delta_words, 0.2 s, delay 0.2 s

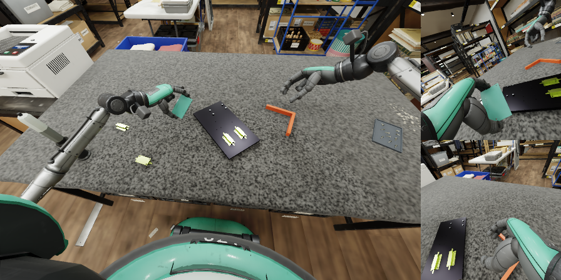R 278 348 428, -62 76 -20, -9 18 98, 47, tips 14 16 125, 24 78 125, 6 78 126, -10 40 66, -21 39 59. L -118 385 408, 43 88 22, -49 43 -76, 66, tips 15 -7 124, 24 -91 125, 6 -85 125, -10 -43 56, -22 -41 51. Base. Camera 510, -1 83 55, 100 1 0

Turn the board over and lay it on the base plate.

R left 95 down 3 away 8 tipnear 10 cw 2 tipleft 29 open 25t501486500i500514500m500513500r500501499l500501500 L right 78 up 25 away 14 tipaway 10 cw 13 tipright 23 close 15t501487500i499510500m500502500r500500500l500500500
